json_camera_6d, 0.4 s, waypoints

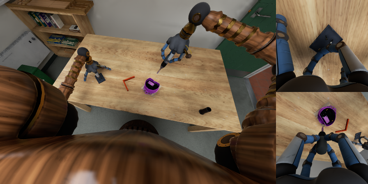R 215 -237 666, -20 39 90, -87 -49 2, 30, tips 0 -24 178, 24 -1 178, 0 25 178, -26 -1 178. L -416 -177 960, 1 43 90, 51 77 -38, 0, tips 0 8 163, 136 0 166, 0 -8 162, -135 0 166. Base. Camera 829, 0 -43 -90
{"right": {"position": [0.215, -0.237, 0.666], "rotation": [-0.452, 0.778, -0.436, -0.869, -0.495, 0.017], "gripper": 0.030, "thumb": [0.000, -0.024, 0.178], "index": [0.024, -0.001, 0.178], "middle": [0.000, 0.025, 0.178], "ring": [-0.026, -0.001, 0.178]}, "left": {"position": [-0.416, -0.177, 0.960], "rotation": [0.861, -0.461, 0.217, 0.509, 0.774, -0.376], "gripper": 0.000, "thumb": [0.000, 0.008, 0.163], "index": [0.136, 0.000, 0.166], "middle": [0.000, -0.008, 0.162], "ring": [-0.135, 0.000, 0.166]}, "base": [0.000, 0.000, 0.000]}

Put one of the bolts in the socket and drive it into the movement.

{"right": {"position": [0.215, -0.238, 0.665], "rotation": [-0.452, 0.778, -0.436, -0.869, -0.495, 0.016], "gripper": 0.015, "thumb": [0.000, -0.002, 0.165], "index": [-0.004, -0.002, 0.162], "middle": [-0.001, -0.004, 0.159], "ring": [0.004, -0.003, 0.160]}, "left": {"position": [-0.353, -0.226, 0.858], "rotation": [0.915, -0.403, 0.015, 0.357, 0.791, -0.497], "gripper": 0.000, "thumb": [0.000, 0.008, 0.161], "index": [0.136, 0.000, 0.166], "middle": [0.000, -0.006, 0.161], "ring": [-0.135, 0.000, 0.166]}, "base": [0.000, 0.000, 0.000]}
